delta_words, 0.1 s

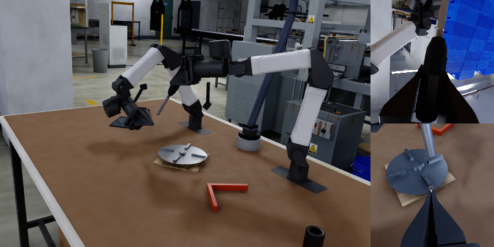R -105 418 1256, 58 46 -67, -68 -18 -71, 1. L -22 243 1205, -89 15 43, -44 -2 -90, 29. Camera 531, 2 31 95, 100 -6 0

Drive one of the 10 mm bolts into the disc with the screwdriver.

R right 0 tipaway 0 close 1 L left 2 down 6 away 9 cw 1 tipleft 1 close 10
